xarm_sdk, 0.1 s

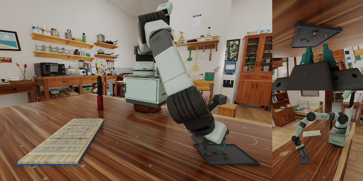R 291 413 42, -68 29 -67, -39 -92 0, 28. Camera 739 405 270, -82 -55 -16, -56 83 1
arm.set_servo_cartesian([291.4, 413.5, 42.4, 180.0, 48.1, -23.1])
arm.set_gripper_position(253)

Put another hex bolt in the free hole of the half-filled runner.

arm.set_servo_cartesian([295.2, 412.2, 40.4, 180.5, 59.7, -28.2])
